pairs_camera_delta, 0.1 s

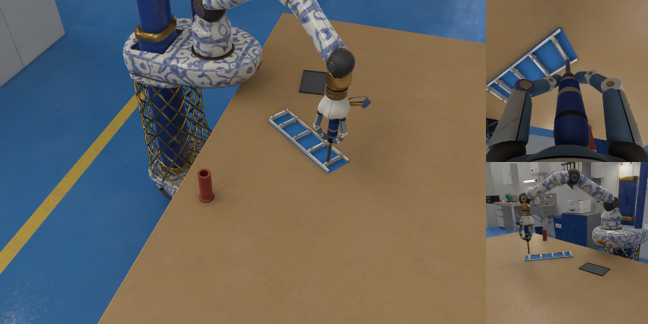R 263 -81 1383, 3 71 70, -46 63 -62, 20, tips 0 -17 146, 21 10 146, -10 9 145. Base. Camera 1056, -1 -71 -71

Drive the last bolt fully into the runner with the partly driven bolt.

position x=+0 y=+6 z=+6 rotation rx=+0.1 ry=-0.1 rz=+0.1 grip=-3 thumb thumb_x=+2 thumb_y=+28 thumb_z=-17 index index_x=-36 index_y=-22 index_z=-29 middle middle_x=+27 middle_y=-19 middle_z=-23 | base forward=+0 left=+0 turn_left=+0.0
